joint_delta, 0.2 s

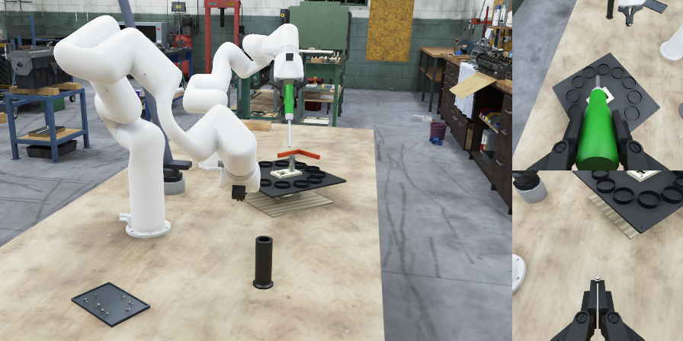R joints 48 -28 -76 147 11 69 -125, 332 -343 142, -16 70 -69, 98 19 -4, 2. L joints 85 -65 -51 143 -26 51 -29, 388 120 343, 14 -66 -73, -98 -18 -2, 34. Camera 630 -1581 596, -19 94 -29, 98 21 2

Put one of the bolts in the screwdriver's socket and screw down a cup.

R678489388485585466492498 L500499500500501500499466
